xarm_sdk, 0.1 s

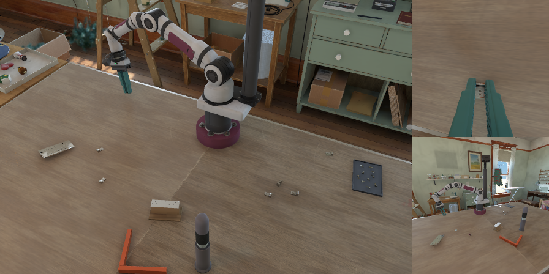R -49 -463 798, 16 26 -95, -2 -96 -27, 12. Camera 989 457 1718, -66 -34 -67, -45 89 -1
arm.set_servo_cartesian([-48.7, -462.6, 798.0, -164.4, -8.8, -3.4])
arm.set_gripper_position(129)

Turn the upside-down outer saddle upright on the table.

arm.set_servo_cartesian([-50.2, -464.3, 795.8, -165.5, -27.5, -4.6])
arm.set_gripper_position(97)
